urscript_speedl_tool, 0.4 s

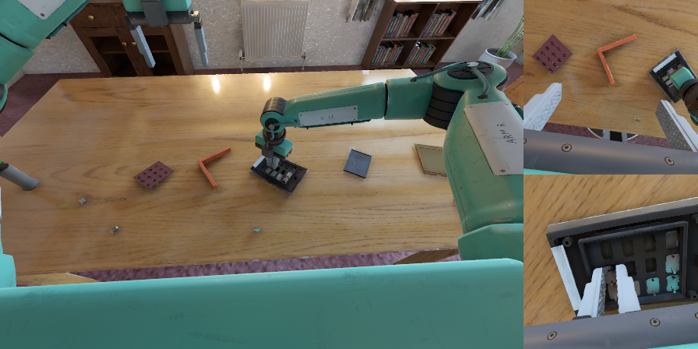R 37 551 443, 0 100 0, 82 0 -57, 14. L -191 216 475, 0 100 0, 100 0 5, 110. Base. Head -3 54. Camera 579, 0 81 58, 100 0 0

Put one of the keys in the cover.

speedl(in_tool([0.001, 0.002, 0.004, -0.01, -0.01, 0.00]), a=5) # right
rq_move(232) # right
speedl(in_tool([0.000, 0.000, 0.000, 0.00, 0.00, 0.00]), a=5) # left
rq_move(0) # left
set_base([0.000, 0.000, 0.000])
set_head([0.00, 0.00])
